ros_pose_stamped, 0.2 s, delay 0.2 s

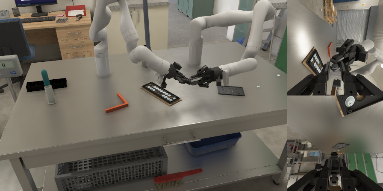R 520 86 141, 0 82 -57, -100 0 0, 18. L 523 130 138, 0 -99 -17, 0 -17 99, 26. Camera 1579 -364 778, -82 17 -54, 21 98 -2
right_pose: {position: {x: 0.5195, y: 0.0857, z: 0.1405}, orientation: {x: -0.627, y: 0.627, z: 0.328, w: 0.327}}
right_gripper: {position: 0.0177}
left_pose: {position: {x: 0.5226, y: 0.1301, z: 0.1382}, orientation: {x: 0.763, y: 0.001, z: -0.001, w: 0.646}}
left_gripper: {position: 0.0264}

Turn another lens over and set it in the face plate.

right_pose: {position: {x: 0.5195, y: 0.0856, z: 0.1406}, orientation: {x: -0.627, y: 0.627, z: 0.328, w: 0.327}}
right_gripper: {position: 0.0131}
left_pose: {position: {x: 0.5226, y: 0.1301, z: 0.1382}, orientation: {x: 0.764, y: 0.001, z: 0.000, w: 0.646}}
left_gripper: {position: 0.0214}
